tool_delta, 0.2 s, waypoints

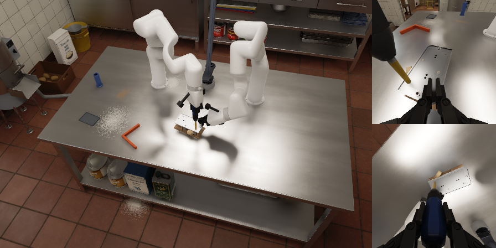R -1 1158 1112, -1 100 -2, -59 1 81, 32. L 40 1316 1161, -87 47 16, 18 0 98, 6. Camera 2156, -3 76 65, 100 4 0

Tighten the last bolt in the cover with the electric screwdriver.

R500501506500500500469 L500500501500500500502
